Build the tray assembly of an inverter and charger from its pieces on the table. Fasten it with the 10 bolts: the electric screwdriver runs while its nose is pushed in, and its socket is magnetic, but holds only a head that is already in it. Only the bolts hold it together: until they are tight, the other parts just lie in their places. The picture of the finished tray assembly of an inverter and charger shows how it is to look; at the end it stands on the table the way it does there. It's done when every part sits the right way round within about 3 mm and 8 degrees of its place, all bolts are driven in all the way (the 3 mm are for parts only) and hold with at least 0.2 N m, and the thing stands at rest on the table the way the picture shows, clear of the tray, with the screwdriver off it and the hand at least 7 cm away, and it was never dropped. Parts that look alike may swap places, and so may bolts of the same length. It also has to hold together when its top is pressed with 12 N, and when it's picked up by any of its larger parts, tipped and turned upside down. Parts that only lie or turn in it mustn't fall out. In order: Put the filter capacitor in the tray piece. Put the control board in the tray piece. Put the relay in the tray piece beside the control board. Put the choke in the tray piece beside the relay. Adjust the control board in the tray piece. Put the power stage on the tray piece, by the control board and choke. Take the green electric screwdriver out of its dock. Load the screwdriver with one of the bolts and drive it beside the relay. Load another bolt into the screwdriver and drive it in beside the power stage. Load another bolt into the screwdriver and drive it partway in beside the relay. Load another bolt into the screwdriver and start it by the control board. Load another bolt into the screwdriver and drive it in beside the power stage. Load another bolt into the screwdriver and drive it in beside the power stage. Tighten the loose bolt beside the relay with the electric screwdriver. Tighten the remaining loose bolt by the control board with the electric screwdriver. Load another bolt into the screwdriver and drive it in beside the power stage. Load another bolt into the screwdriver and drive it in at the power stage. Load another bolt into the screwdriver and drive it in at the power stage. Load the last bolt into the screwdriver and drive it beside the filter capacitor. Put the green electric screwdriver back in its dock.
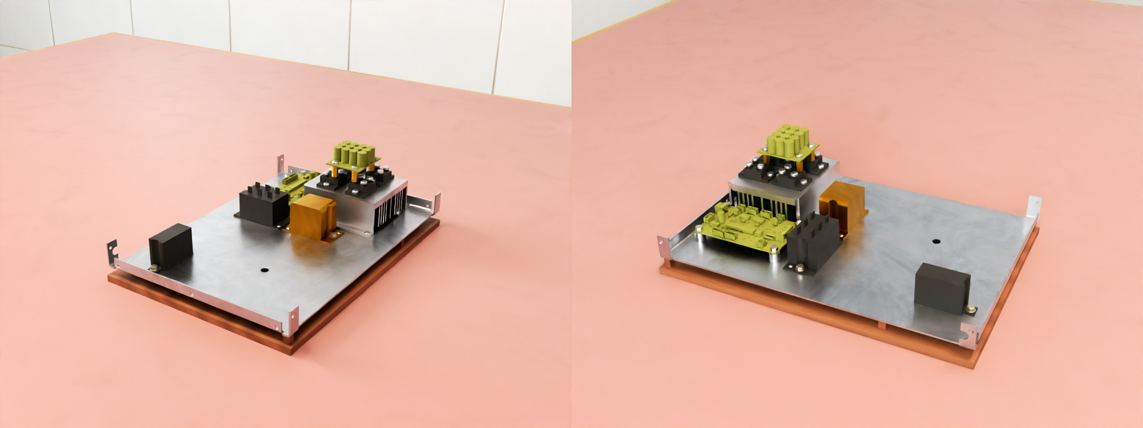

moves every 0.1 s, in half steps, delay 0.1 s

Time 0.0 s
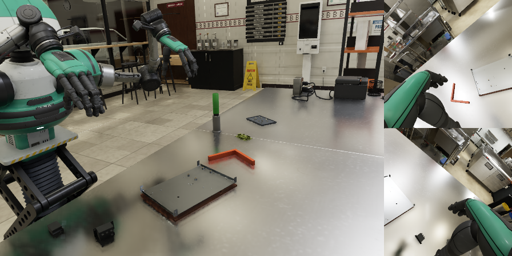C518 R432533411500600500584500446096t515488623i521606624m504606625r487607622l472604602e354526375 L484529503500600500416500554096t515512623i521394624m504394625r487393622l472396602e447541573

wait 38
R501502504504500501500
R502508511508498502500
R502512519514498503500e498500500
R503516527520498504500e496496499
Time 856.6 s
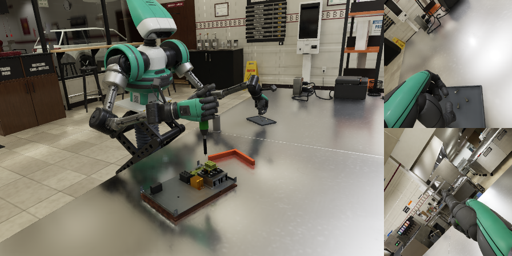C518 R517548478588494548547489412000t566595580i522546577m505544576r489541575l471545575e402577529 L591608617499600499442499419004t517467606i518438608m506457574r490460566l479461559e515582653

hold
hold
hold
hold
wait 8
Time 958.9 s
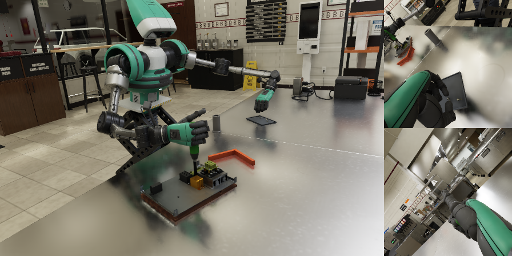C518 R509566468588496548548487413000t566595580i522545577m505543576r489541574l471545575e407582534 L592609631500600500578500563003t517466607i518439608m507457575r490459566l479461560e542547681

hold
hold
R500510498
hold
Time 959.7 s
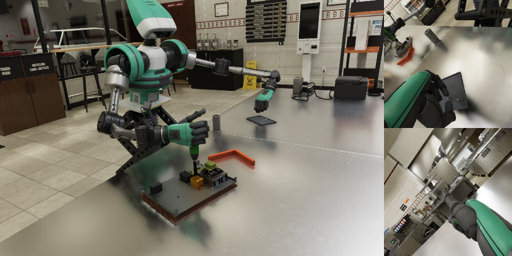C518 R509566468588496548548487413000t566595580i522545577m505543576r489541574l471545575e407582534 L592609631500600500578500563003t517466607i518439608m507457575r490459566l479461560e542547681

hold
hold
R500510500
hold
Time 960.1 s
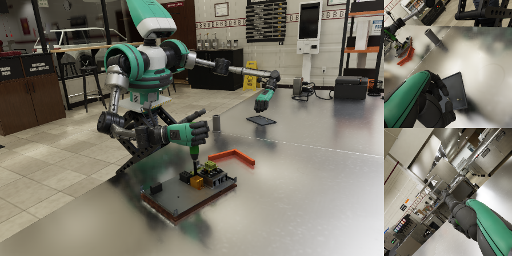C518 R509566468588496548548487413000t566595580i522545577m505543576r489541574l471545575e407582534 L592609631500600500578500563003t517466607i518439608m507457575r490459566l479461560e542547681

hold
hold
R500510498
hold
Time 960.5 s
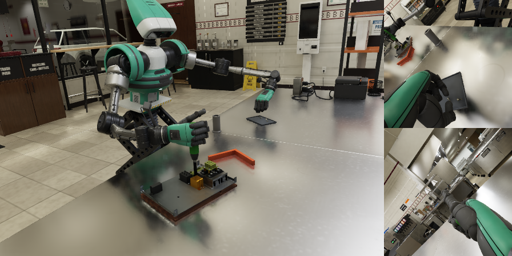C518 R509566468588496548548487413000t566595580i522545577m505543576r489541574l471545575e407582534 L592609631500600500578500563003t517466607i518439608m507457575r490459566l479461560e542547681

hold
R502512500
hold
hold
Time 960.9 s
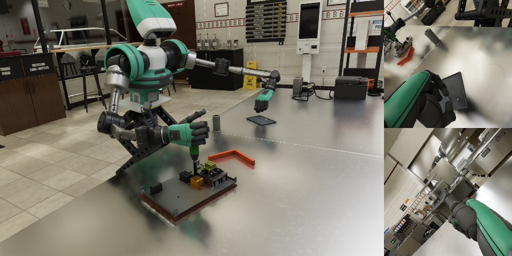C518 R509566468588497548547487413000t566595580i522545577m505543576r489541574l471545575e407582534 L592609631500600500578500563003t517466607i518439608m507457575r490459566l479461560e542547681

hold
hold
hold
hold
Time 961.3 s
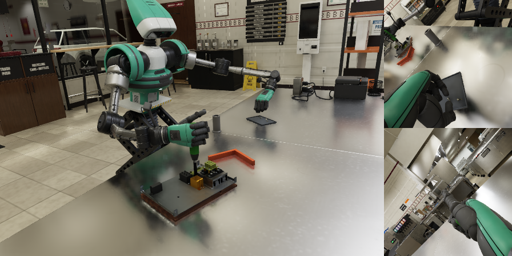C518 R509566468588497548548487413000t566595580i522545577m505543576r489540574l471545575e407582534 L592609631500600500578500563003t517466607i518439608m507457575r490459566l479461560e542547681

R498510498
Ri500501497m500501496r500501497
hold
hold
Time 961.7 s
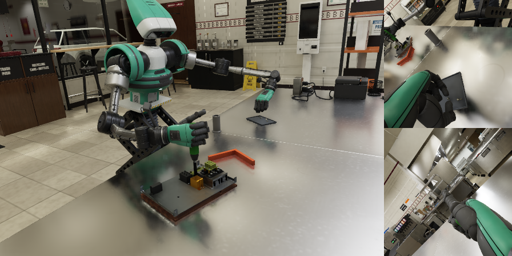C518 R509566468587496548548487413000t566595580i522545577m505543576r489540574l471545575e407582534 L592609631500600500578500563003t517466607i518439608m507457575r490459566l479461560e542547681

hold
R500508498
R498502498
R497496495
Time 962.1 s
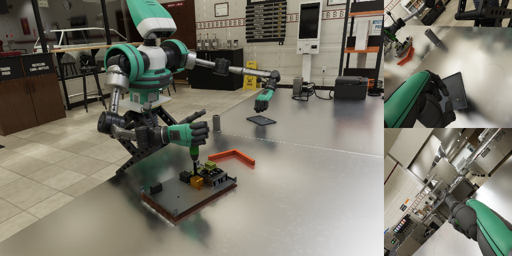C518 R509566468588496548547488413000t566595580i522545577m505543576r489540574l471545575e407582534 L592609631500600500578500563003t517466607i518439608m507457575r490459566l479461560e542547681

R497494495
R497494495
hold
hold
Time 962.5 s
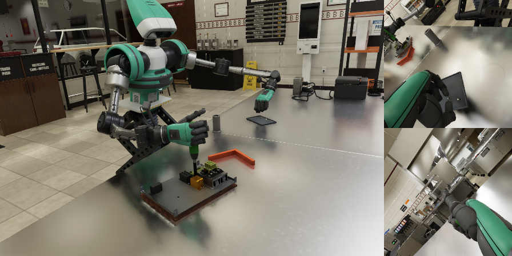C518 R508565467587495548547489413000t566595580i522545577m505542575r489540574l471545575e407582533 L592609631499600500578500563003t517466607i518439608m507457575r490459566l479461560e542547681

hold
hold
hold
hold
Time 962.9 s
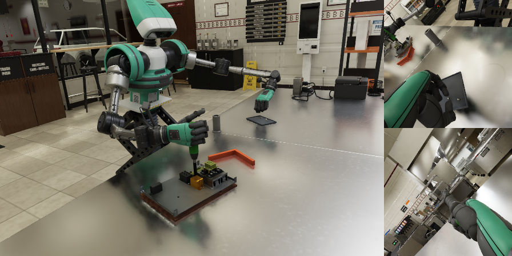C518 R508565467588494548547489413000t566595580i522545577m505542575r489540574l471545575e407582534 L592609631500600500578500563003t517466607i518439608m507457575r490459566l479461560e542547681

hold
hold
hold
hold
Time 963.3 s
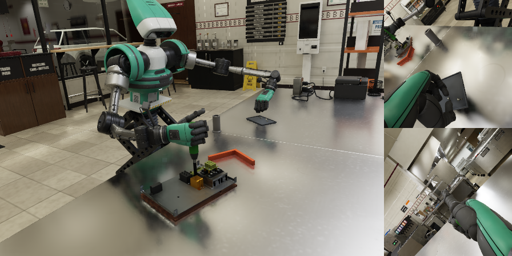C518 R508565467588494548547489413000t566595580i522545577m505542575r489540574l471545575e407582534 L592609631499600500578500563003t517466607i518439608m507457575r490459566l479461560e542547681

hold
hold
hold
hold
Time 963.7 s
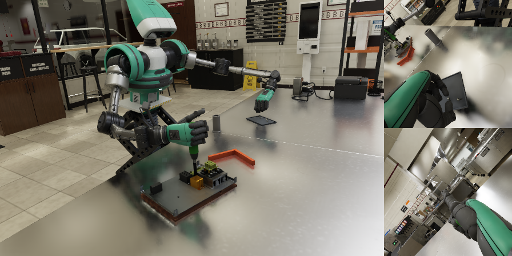C518 R508565467587494548547489413000t566595580i522545577m505542575r489540574l471545575e407582534 L592609631499600500578500563003t517466607i518439608m507457575r490459566l479461560e542547681

hold
hold
hold
hold
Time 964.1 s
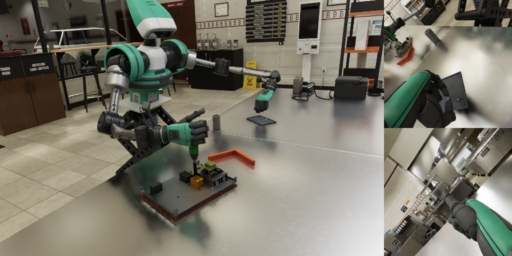C518 R508565467587494548547489413000t566595580i522545577m505542575r489540574l471545575e407582534 L592609631499600500578500563003t517466607i518439608m507457575r490459566l479461560e542547681

hold
hold
hold
hold
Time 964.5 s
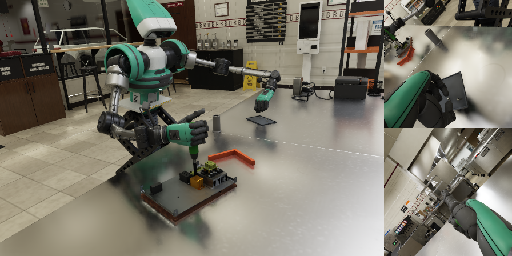C518 R508565467587494548547489413000t566595580i522545577m505542575r489540574l471545575e407582534 L592609631499600500578500563003t517466607i518439608m507457575r490459566l479461560e542547681

hold
hold
hold
hold
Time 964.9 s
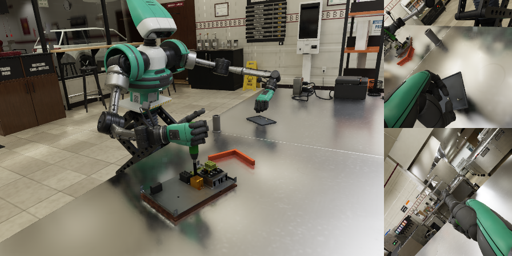C518 R508565467587494548547489413000t566595580i522545577m505542575r489540574l471545575e407582534 L592609631499600500578500563003t517466607i518439608m507457575r490459566l479461560e542547681

hold
hold
hold
hold
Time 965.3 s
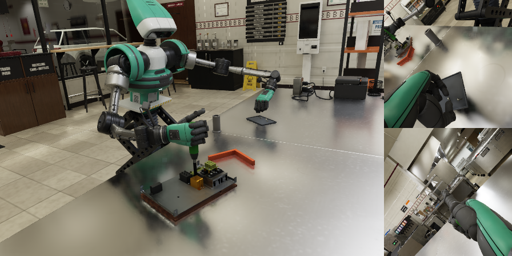C518 R508565467587494548547489413000t566595580i522545577m505542575r489540574l471545575e407582534 L592609631499600500578500563003t517466607i518439608m507457575r490459566l479461560e542547681

hold
hold
hold
hold
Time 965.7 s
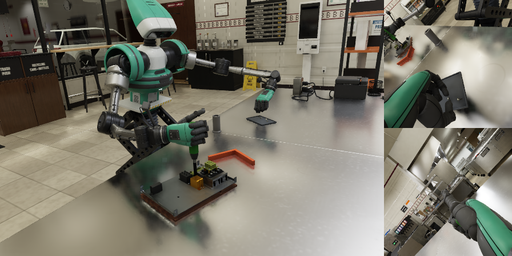C518 R508565467587494548547489413000t566595580i522545577m505542575r489540574l471545575e407582534 L592609631499600500578500563003t517466607i518439608m507457575r490459566l479461560e542547681

hold
hold
hold
hold
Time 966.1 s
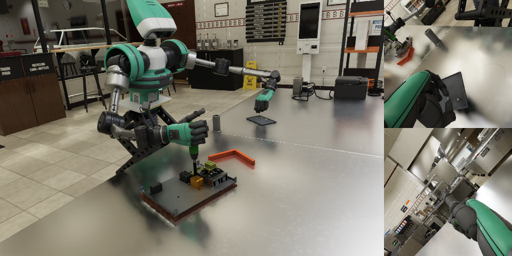C518 R508565467587494548547489413000t566595580i522545577m505542575r489540574l471545575e407582534 L592609631499600500578500563003t517466607i518439608m507457575r490459566l479461560e542547681

hold
hold
hold
hold
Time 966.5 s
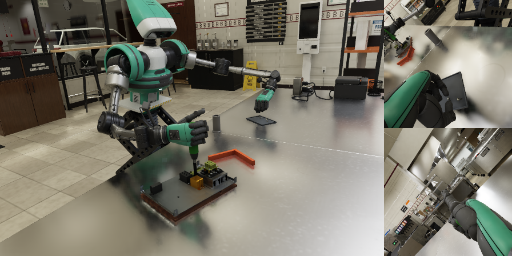C518 R508565467587494548547489413000t566595580i522545577m505542575r489540574l471545575e407582534 L592609631499600500578500563003t517466607i518439608m507457575r490459566l479461560e542547681

hold
hold
hold
hold
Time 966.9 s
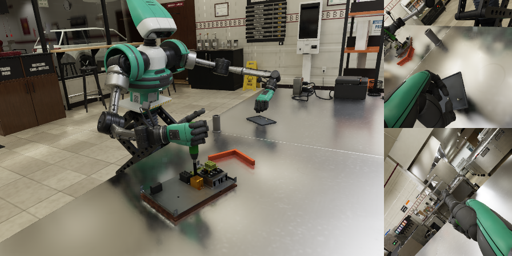C518 R508565467587494548547489413000t566595580i522545577m505542575r489540574l471545575e407582534 L592609631499600500578500563003t517466607i518439608m507457575r490459566l479461560e542547681

hold
hold
hold
hold
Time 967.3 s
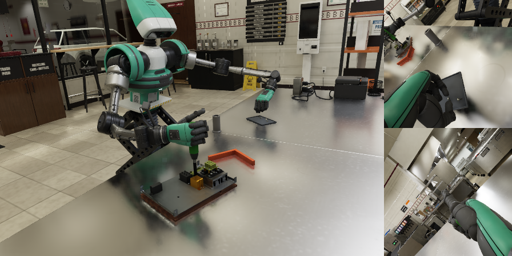C518 R508565467587494548547489413000t566595580i522545577m505542575r489540574l471545575e407582534 L592609631499600500578500563003t517466607i518439608m507457575r490459566l479461560e542547681

hold
hold
hold
hold
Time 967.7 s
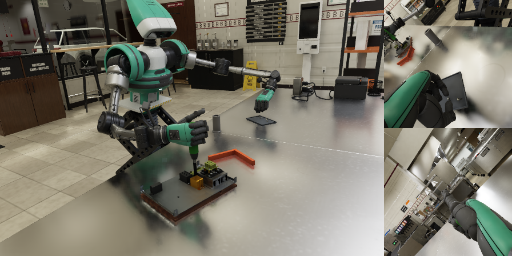C518 R508565467587494548547489413000t566595580i522545577m505542575r489540574l471545575e407582534 L592609631499600500578500563003t517466607i518439608m507457575r490459566l479461560e542547681

hold
hold
R500496502
R500492502
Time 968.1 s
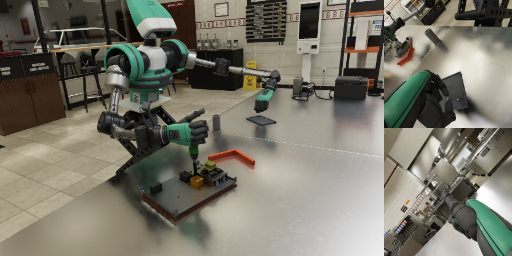C518 R508565467587494548547489413000t566595580i522545577m505542575r489540574l471545575e407582534 L592609631499600500578500563003t517466607i518439608m507457575r490459566l479461560e542547681

R498486500
R498480500
R500484502
R500492502
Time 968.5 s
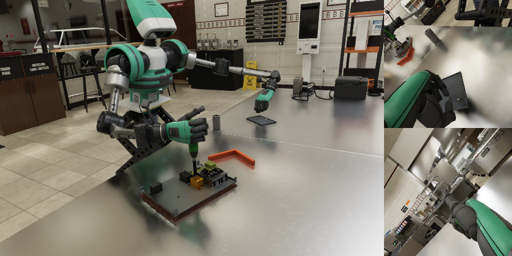C518 R508562467587494548547488413000t566595580i522545577m505542575r489540574l471545575e406582533 L592609631500600500578500563003t517466607i518439608m507457575r490459566l479461560e542547681

hold
hold
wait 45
R500494502
R497488504
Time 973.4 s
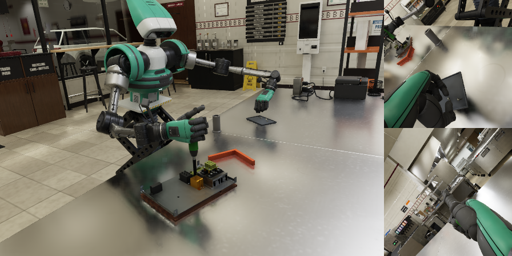C518 R508562467587494548547489413000t566595580i522545577m505542575r489540574l471545575e406581533 L592609631499600500578500563003t517466607i518439608m507457575r490459566l479461560e542547681

R494478509
R491470514
R488466520
R483472523
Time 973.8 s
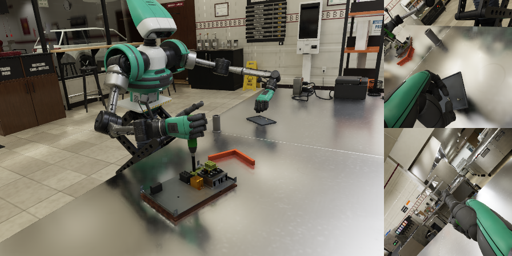C518 R507558469588494548547489413000t566595580i522545577m505542575r489540574l471545575e402581533 L592609631499600500578500563003t517466607i518439608m507457575r490459566l479461560e542547681

R483482521498500500500
R487492516
R494498509500500498500
hold
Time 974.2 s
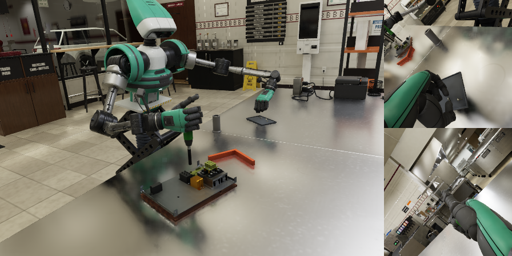C518 R504555473588494548547488412000t566595580i522545577m505542575r489540574l471545575e399582535 L592609631499600500578500563003t517466607i518439608m507457575r490459566l479461560e542547681

R500498500
hold
hold
hold
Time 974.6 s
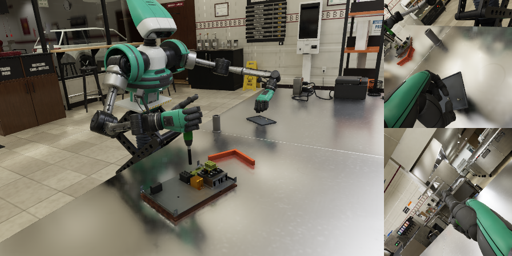C518 R504555473588493548547488412000t566595580i522545577m505542575r489540574l471545575e399582535 L592609631499600500578500563003t517466607i518439608m507457575r490459566l479461560e542547681

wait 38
R495506503
R493516507500500502500
R490526508
R490528508e491508513
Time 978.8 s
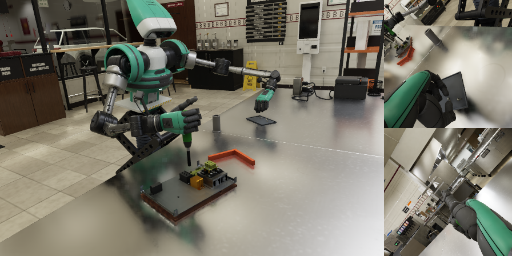C518 R502559474588494548547488412000t566595580i522545577m505542575r489540574l471545575e398583537 L592609631499600500578500563003t517466607i518439608m507457575r490459566l479461560e542547681

R493526505
R498520502
R500514502
R502510502
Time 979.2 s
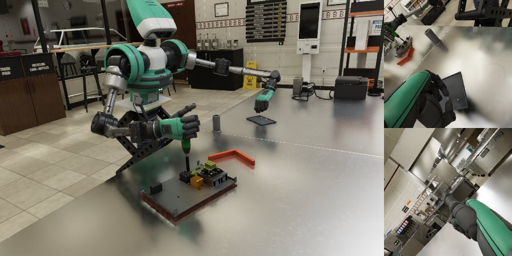C518 R502563474588494548547488412000t566595580i522545577m505542575r489540574l471545575e398585539 L592609631499600500578500563003t517466607i518439608m507457575r490459566l479461560e542547681

R502508502500500502500
R501506504
R501508504
R502512502
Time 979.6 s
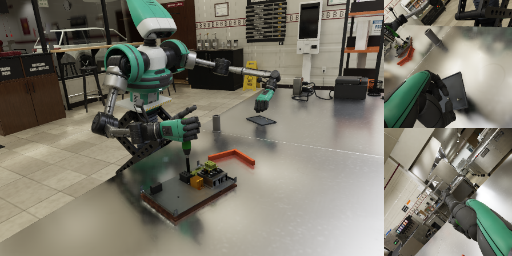C518 R502564475588495548547488413000t566595580i522545577m505542575r489540574l471545575e398585539 L592609631500600500578500563003t517466607i518439608m507457575r490459566l479461560e542547681

R504514503
R504516503
R502516500
R500516500
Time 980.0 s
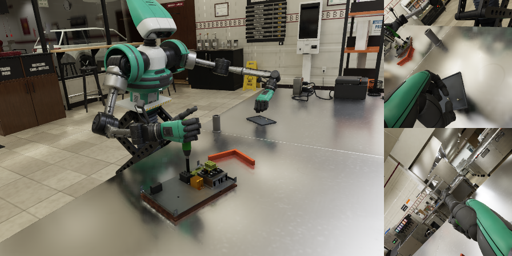C518 R502566475588496548547488413000t566595580i522545577m505542575r489540574l471545575e399585539 L592609631500600500578500563003t517466607i518439608m507457575r490459566l479461560e542547681

R500514500
R500514500
hold
hold
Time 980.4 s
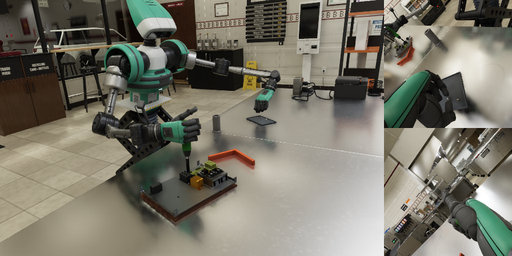C518 R502566475588496548547487413000t566595580i522545577m505542575r489540574l471545575e399585540 L592609631500600500578500563003t517466607i518439608m507457575r490459566l479461560e542547681

R500514500
hold
hold
hold
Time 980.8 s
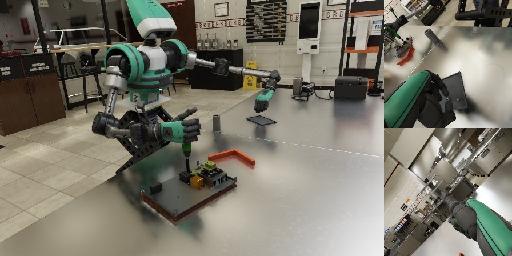C518 R502566476588496548547487413000t566595580i522545577m505542575r489540574l471545575e399585540 L592609631500600500578500563003t517466607i518439608m507457575r490459566l479461560e542547681

hold
hold
hold
hold
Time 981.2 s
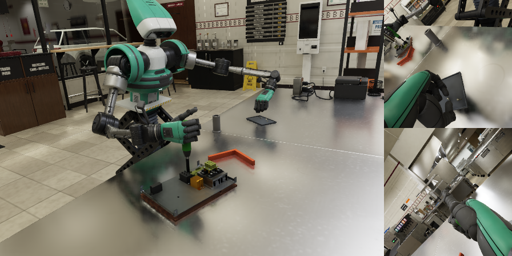C518 R502566475588496548547487413000t566595580i522545577m505542575r489540574l471545575e399585540 L592609631500600500578500563003t517466607i518439608m507457575r490459566l479461560e542547681

R500512498
hold
R500512498
hold
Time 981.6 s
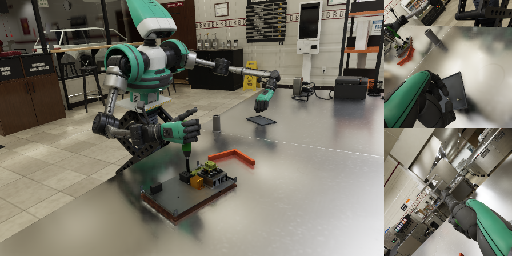C518 R502566475588496548547487413000t566595580i522545577m505542575r489540574l471545575e399585540 L592609631500600500578500563003t517466607i518439608m507457575r490459566l479461560e542547681

hold
hold
Ri501501496
hold
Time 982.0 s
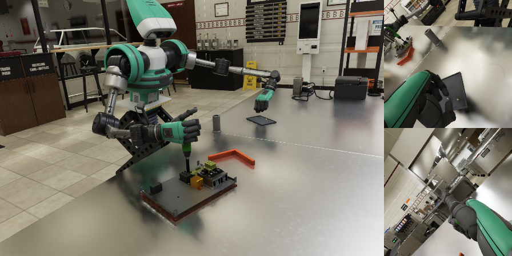C518 R502566475588496548547487413000t566595580i522544576m505542575r489540574l471545575e399585540 L592609631500600500578500563003t517466607i518439608m507457575r490459566l479461560e542547681

R500506498
R498500498
R497496495
R497494495
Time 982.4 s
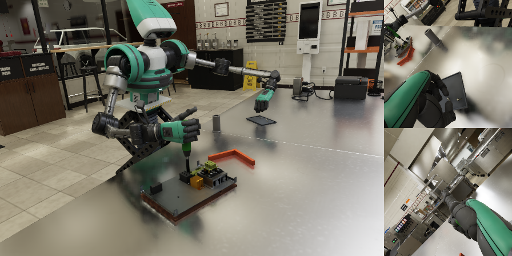C518 R502565475588496548547488413000t566595580i522544576m505542575r489540574l471545575e398585539 L592609631499600500578500563003t517466607i518439608m507457575r490459566l479461560e542547681

hold
R498498500
hold
hold
